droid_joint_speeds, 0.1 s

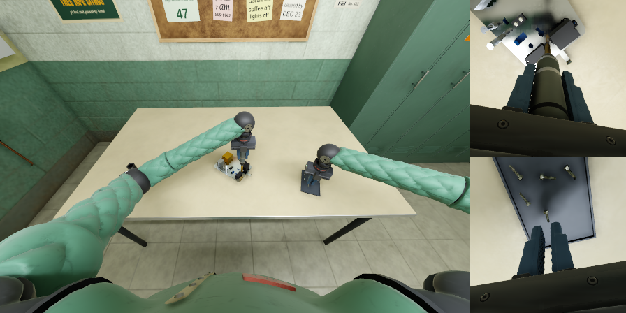R joints 44 70 -69 119 66 -78 -110, 584 -402 46, -1 1 -100, -36 -93 0, 9. L joints 50 20 -61 106 55 -110 71, 677 -49 145, 1 0 -100, 0 -100 0, 30. Torso joints 736. Base. Head -1 47. Camera 141 -6 734, 67 -1 -74, -1 -100 0

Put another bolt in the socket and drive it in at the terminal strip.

[0.00, 0.00, 0.00, 0.00, 0.00, 0.00, 0.00, 0.91, 0.00, 0.00, 0.00, 0.00, 0.00, 0.00, 0.00, 1.00, 0.000, 0.000, 0.000, 0.00, 0.00, 0.00]
